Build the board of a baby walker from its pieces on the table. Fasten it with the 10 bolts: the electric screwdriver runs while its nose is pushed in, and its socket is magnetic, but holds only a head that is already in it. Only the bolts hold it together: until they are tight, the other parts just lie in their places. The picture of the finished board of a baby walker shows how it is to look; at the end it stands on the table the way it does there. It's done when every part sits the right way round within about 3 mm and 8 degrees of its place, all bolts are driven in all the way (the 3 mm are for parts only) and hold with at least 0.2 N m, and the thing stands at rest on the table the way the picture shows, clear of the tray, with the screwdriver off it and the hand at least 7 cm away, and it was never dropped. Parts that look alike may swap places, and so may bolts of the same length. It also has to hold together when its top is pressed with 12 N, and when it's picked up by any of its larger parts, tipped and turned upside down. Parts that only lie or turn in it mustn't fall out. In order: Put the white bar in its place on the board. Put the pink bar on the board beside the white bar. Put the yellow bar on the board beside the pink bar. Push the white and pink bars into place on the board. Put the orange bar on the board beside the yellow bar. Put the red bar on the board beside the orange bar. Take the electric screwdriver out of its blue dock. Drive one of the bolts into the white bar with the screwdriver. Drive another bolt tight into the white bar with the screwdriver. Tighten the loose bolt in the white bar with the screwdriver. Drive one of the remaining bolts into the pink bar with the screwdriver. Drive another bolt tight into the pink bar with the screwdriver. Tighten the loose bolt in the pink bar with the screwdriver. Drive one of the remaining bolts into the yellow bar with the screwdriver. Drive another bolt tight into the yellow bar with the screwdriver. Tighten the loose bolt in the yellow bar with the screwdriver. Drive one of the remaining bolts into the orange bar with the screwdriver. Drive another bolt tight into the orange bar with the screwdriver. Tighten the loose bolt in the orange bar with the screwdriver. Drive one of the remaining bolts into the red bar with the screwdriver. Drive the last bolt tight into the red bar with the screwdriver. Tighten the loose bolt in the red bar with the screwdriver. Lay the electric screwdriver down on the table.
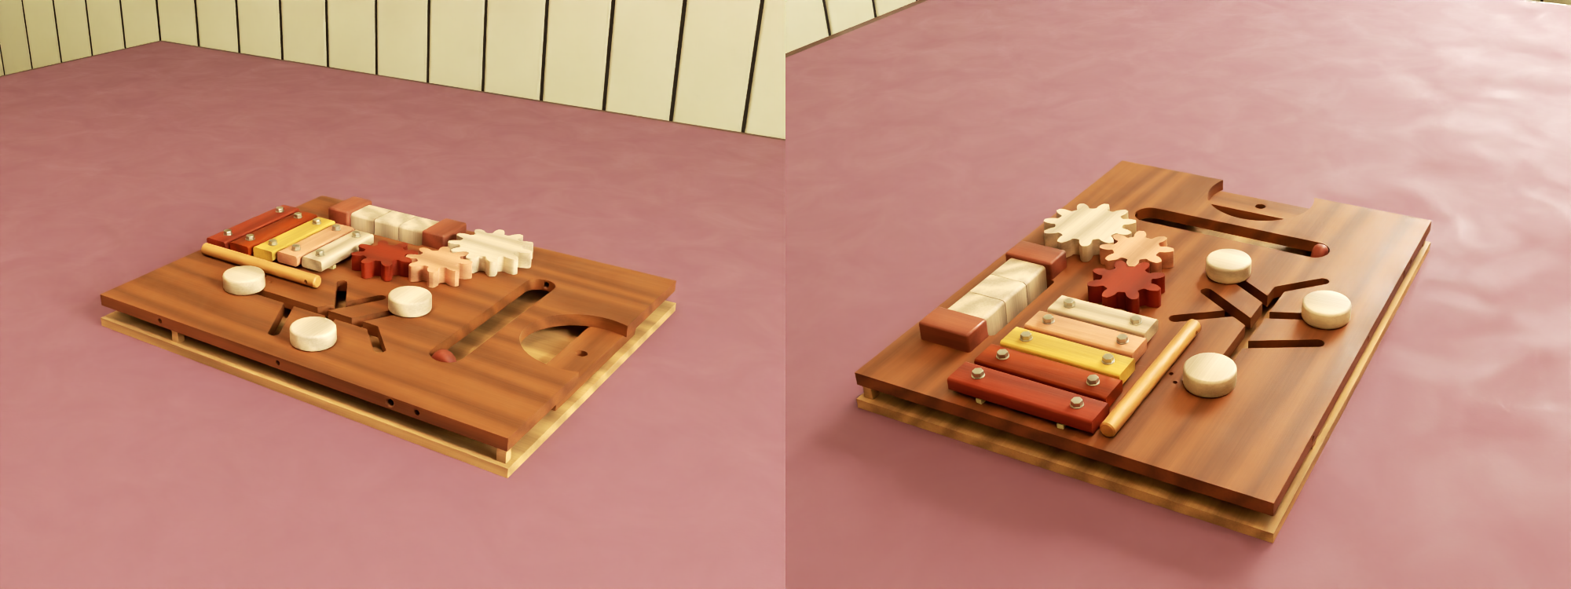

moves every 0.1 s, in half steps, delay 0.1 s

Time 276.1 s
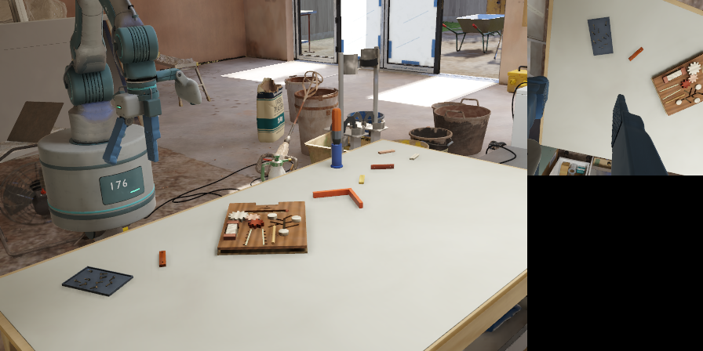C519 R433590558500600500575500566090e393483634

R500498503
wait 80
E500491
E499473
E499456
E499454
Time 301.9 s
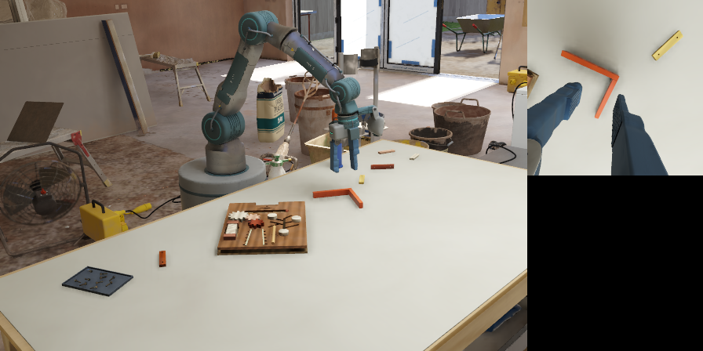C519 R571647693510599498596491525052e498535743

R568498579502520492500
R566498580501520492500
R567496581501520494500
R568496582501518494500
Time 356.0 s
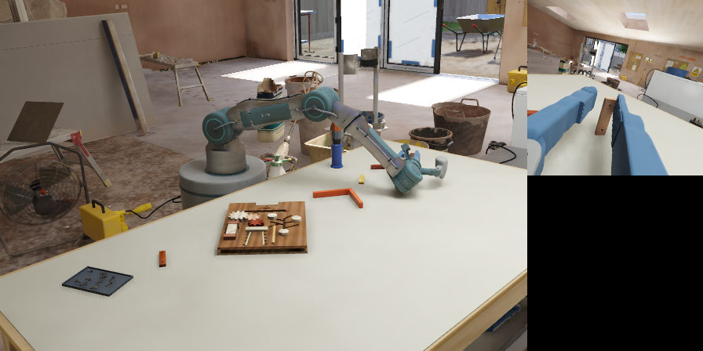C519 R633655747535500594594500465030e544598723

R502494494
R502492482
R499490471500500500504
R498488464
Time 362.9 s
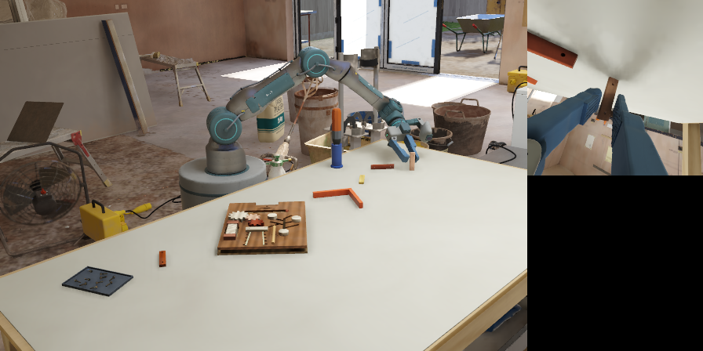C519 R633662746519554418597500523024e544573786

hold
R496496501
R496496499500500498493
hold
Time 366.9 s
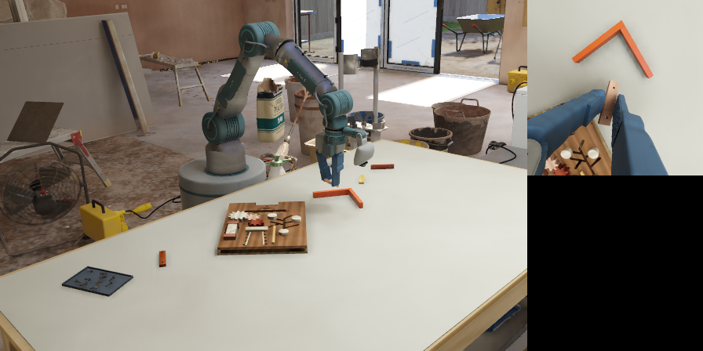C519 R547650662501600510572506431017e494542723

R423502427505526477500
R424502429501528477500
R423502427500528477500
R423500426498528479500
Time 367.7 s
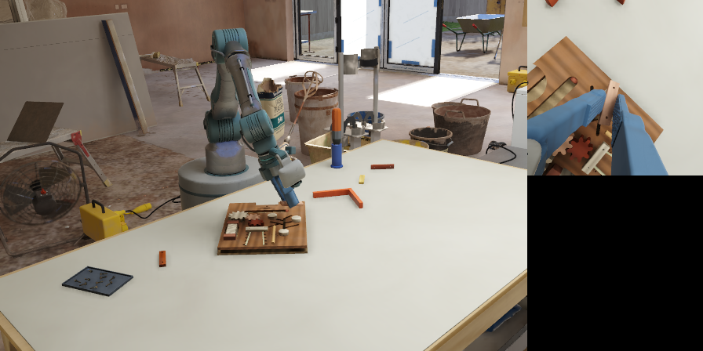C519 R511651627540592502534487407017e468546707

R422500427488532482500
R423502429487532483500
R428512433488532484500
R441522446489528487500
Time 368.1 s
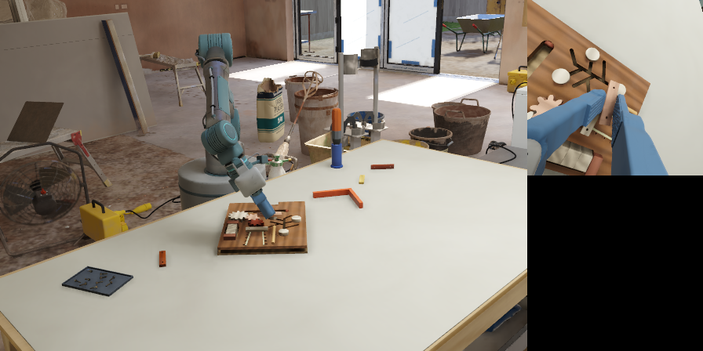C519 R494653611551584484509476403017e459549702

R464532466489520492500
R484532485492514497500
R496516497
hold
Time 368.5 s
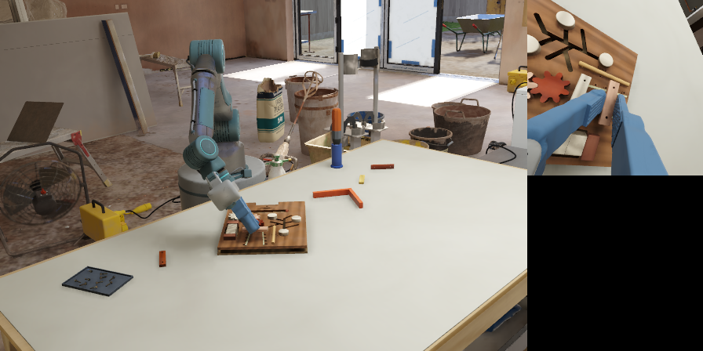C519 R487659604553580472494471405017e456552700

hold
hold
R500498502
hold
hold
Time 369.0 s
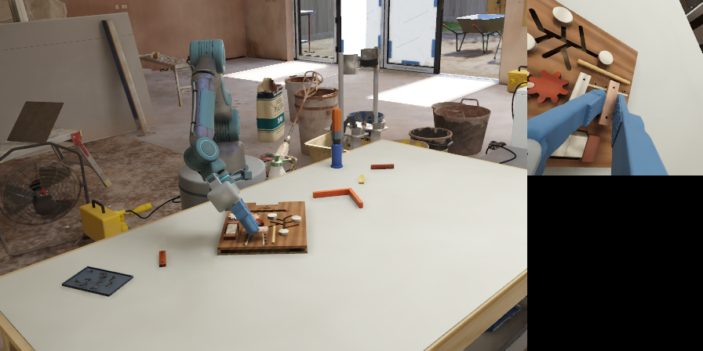C519 R487659604553580472494471405017e456552700

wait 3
R500496502500500498500
hold
hold
R501498504
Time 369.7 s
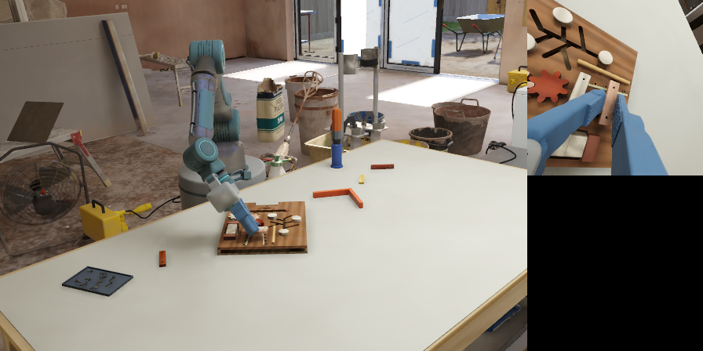C519 R487659604553580472494471404017e456552699

hold
hold
R500496502
hold
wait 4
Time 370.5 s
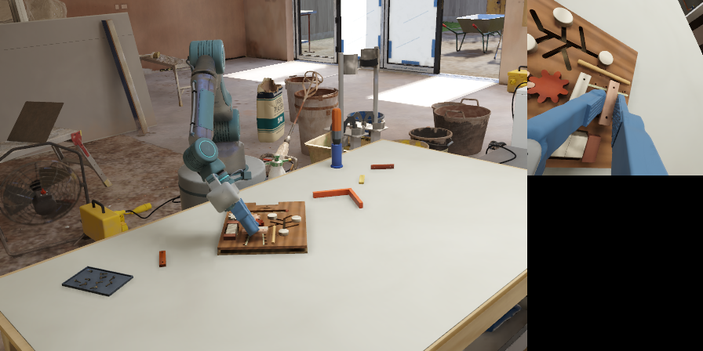C519 R487659604553580472494471404017e456552700

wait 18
R502502502
R502510502
R501512504500502498500
R501510504
R502506504
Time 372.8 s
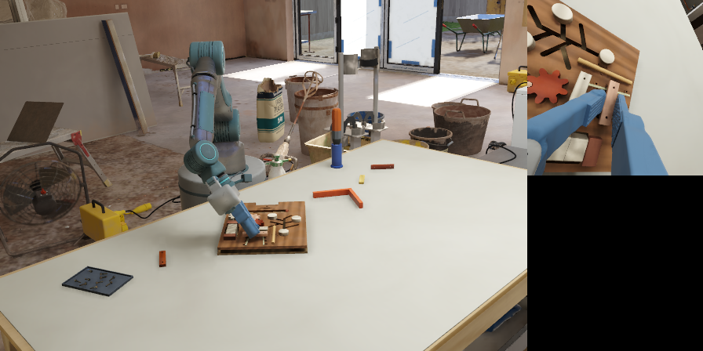C519 R488662604554580472493471404017e456553698

R502504502500500500515
R500502502500500500503
R500502502500500502500
R500504504507500511500
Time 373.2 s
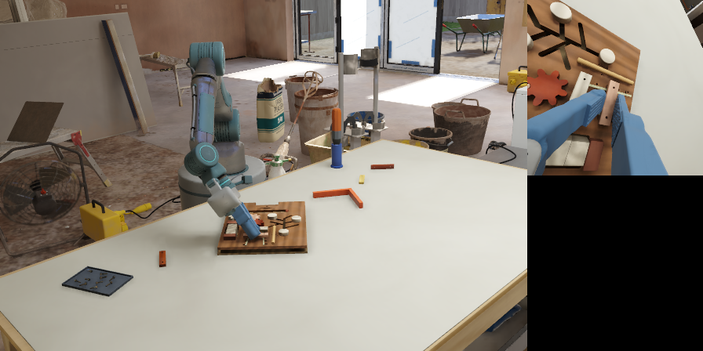C519 R488662604554579472492471405026e456553698

R499510508518500522500
R500502500521502528500
R500498500522502532500
R500496502521502531500
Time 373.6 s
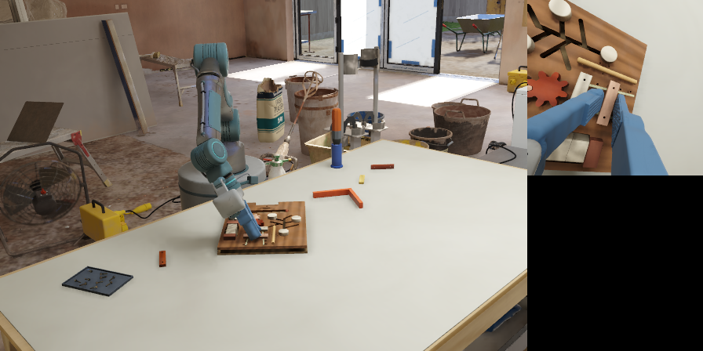C519 R488663604540590483495483402020e461555696

R500496502521502530500
R498496500522502530500
R500498500522502532500
R500498502521502531500
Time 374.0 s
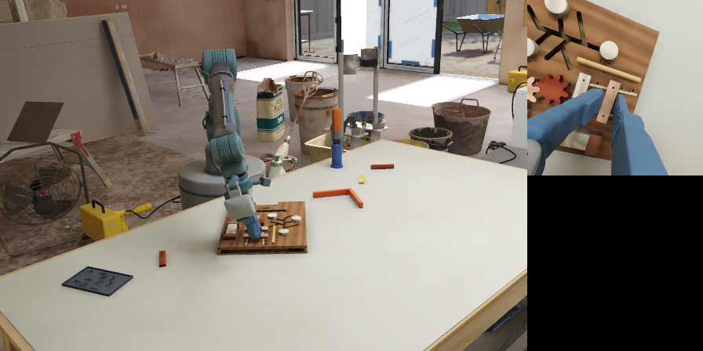C519 R488663604519598498496499400020e467562691

R500498502521502531500
R500498504515502521500
R500500508
R498498508
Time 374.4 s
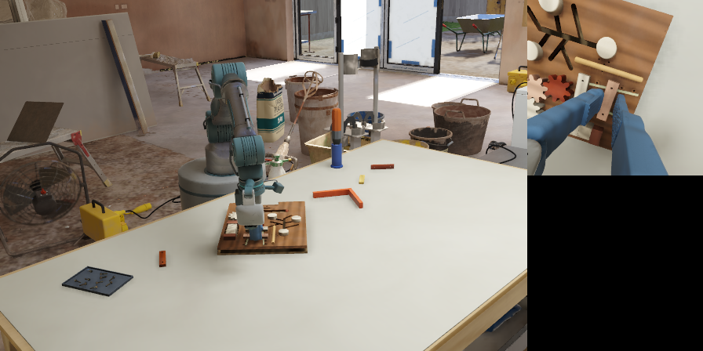C519 R488663604501599511494511401020e472569687

hold
R500498502
hold
hold
hold
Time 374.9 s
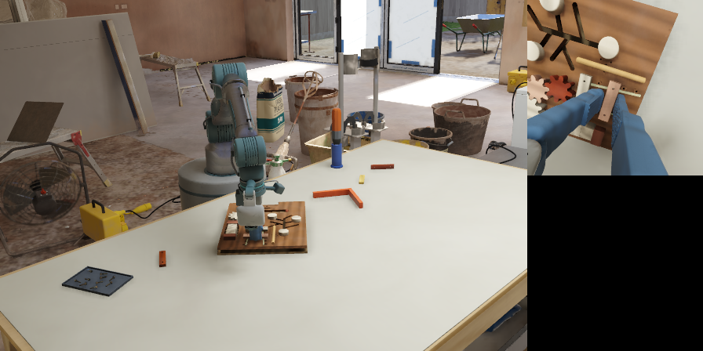C519 R488664605501599511494511401020e472568687

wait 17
R500496504
R501496512
R499496520
R499496522
R499498522
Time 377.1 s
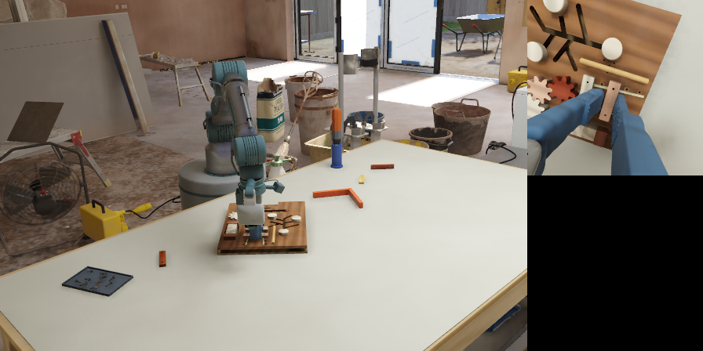C519 R488663607501599510494511401020e472565689

R501498522
R501496520
R501496514
hold
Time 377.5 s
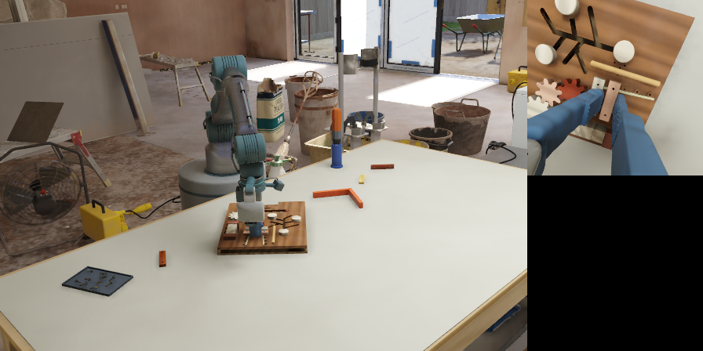C519 R488664611501599511494511401020e472563691

hold
hold
hold
hold
hold
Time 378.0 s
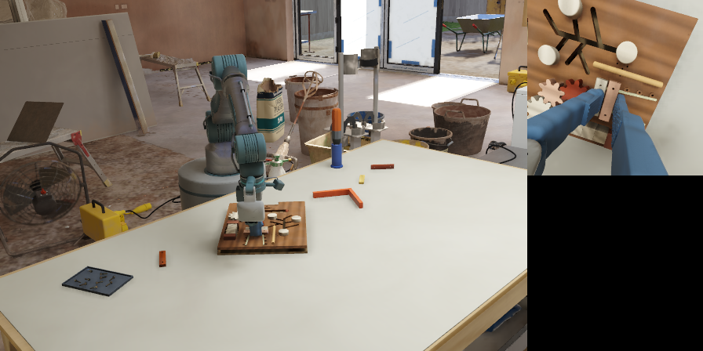C519 R488664611501599511494511401020e472563691

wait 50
R500496500
R500494496
R500488496
R500480498500500500532
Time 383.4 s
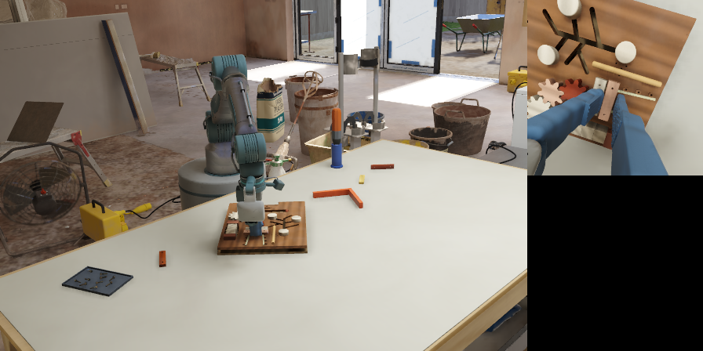C519 R488663610501599511494511401020e472563691

R502468504500498500500
R509456511498494498500
R528458537496486496500
R549472564494480496500
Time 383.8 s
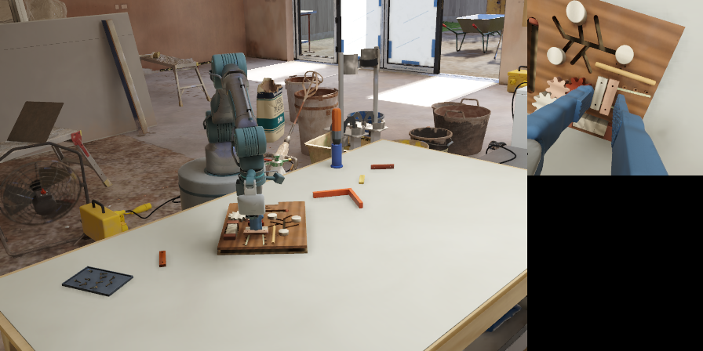C519 R489657611501599510496510401051e472561693

R565486581494476496500
R569492586494474496500
R569496588494472496500
R569498588493472495500
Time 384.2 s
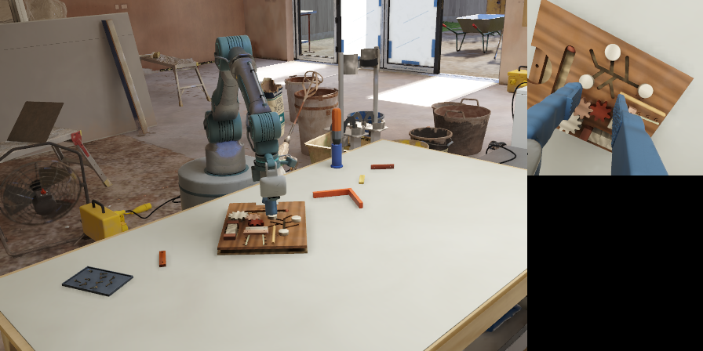C519 R503654628503600505516505401052e477546709

R569498586493474493500
R569496587496474493500
R569496585495474494500
R569496586494474494500
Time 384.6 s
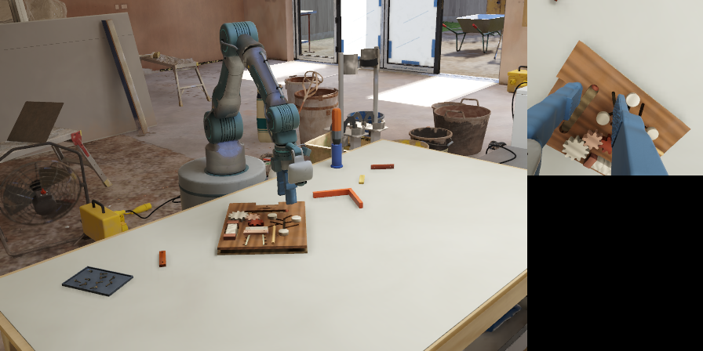C519 R518654646506600501535499407052e481539721

R570496589494472493500
R568496590494472495500
R569498587494474494500
R569498587494474494500
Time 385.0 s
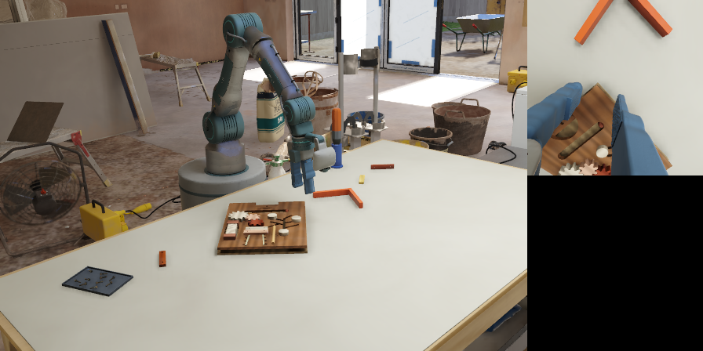C519 R533654665510599497554492416052e484534733

R571498587495472494500
R571498589495472494500
R571498589495474493500
R572494587496474493500
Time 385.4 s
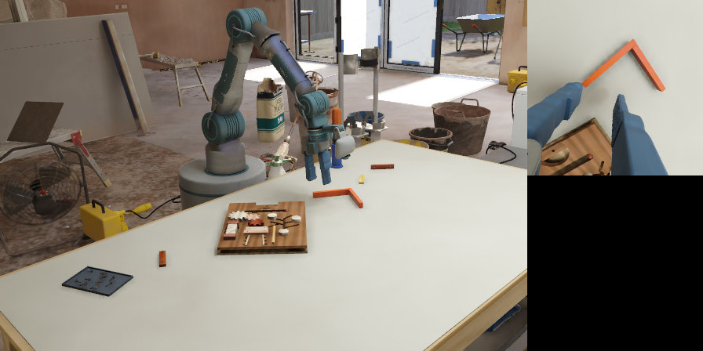C519 R548654684514599494569486429052e487531742

R572492586496472493500
R571492587495472494500
R570492587495474494500
R571492587495474493500
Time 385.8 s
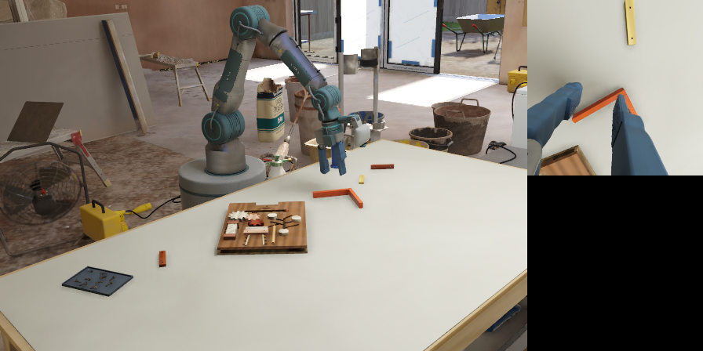C519 R563653702519598493581480445052e490530750

R570496586496472493500
R571502586494472494500
R567514581495474494500
R561526572495476493500
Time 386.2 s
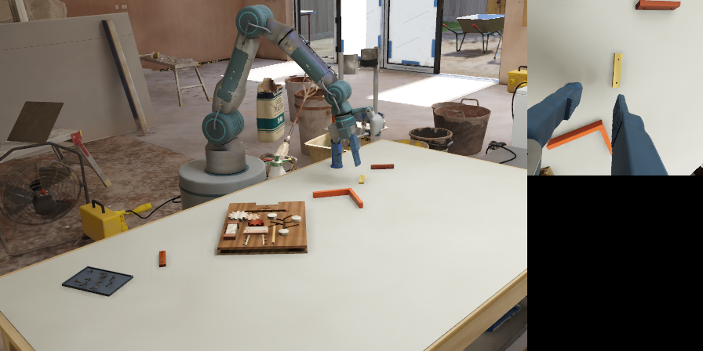C519 R578654721524597492590475464052e496531755

R542538550498480494500
R522542529499484496500
R507528510499490496500
hold
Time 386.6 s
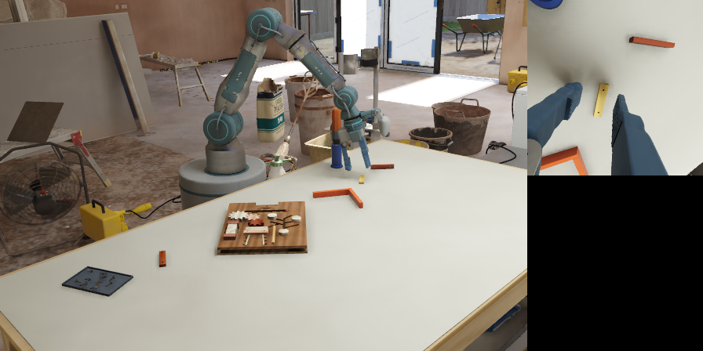C519 R586661730527596493593472476052e502534756

hold
hold
hold
hold
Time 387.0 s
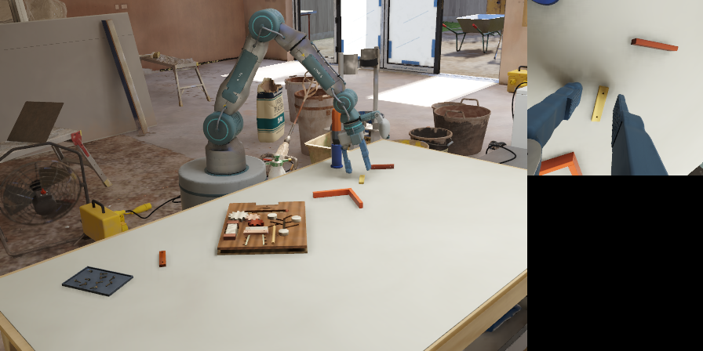C519 R586662730528596493593471478052e503534756

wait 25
R498498500500500500472
R495500495
R492504483
R488514476500498500500
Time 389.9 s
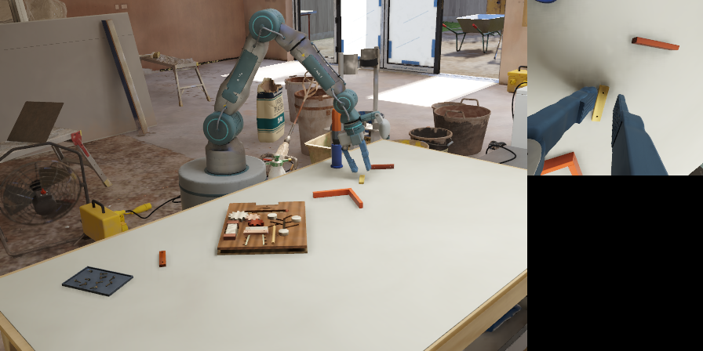C519 R586663729528596493593471478023e503535756

R489524478
R488528484500498500500
R490526494
R493518497
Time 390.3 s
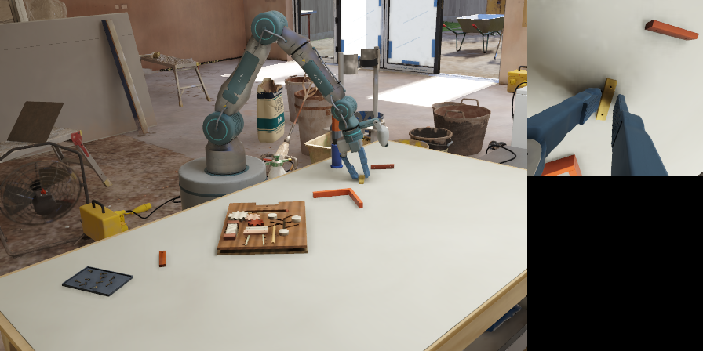C519 R584669725528596494593471479024e506537752

R494510499500500500495
hold
R498506498
R500506500
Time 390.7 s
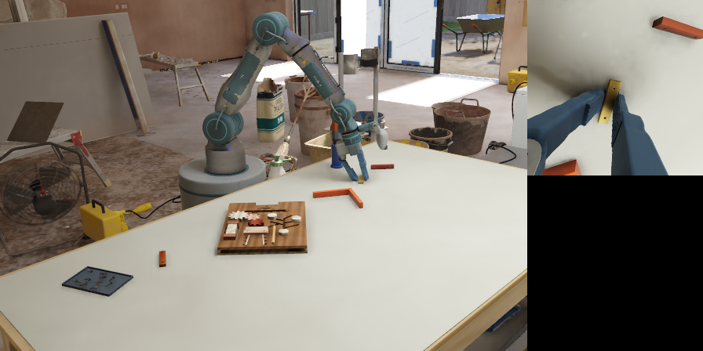C519 R583670725528596494594472479019e506537752

R500506500500500498500
hold
R502506500
hold
hold
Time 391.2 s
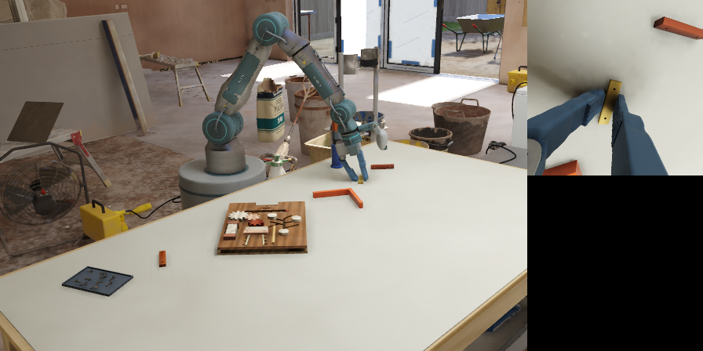C519 R583670725528596494594472479018e507537752

hold
R502508500
hold
R502510498
hold
R502510498499500496495
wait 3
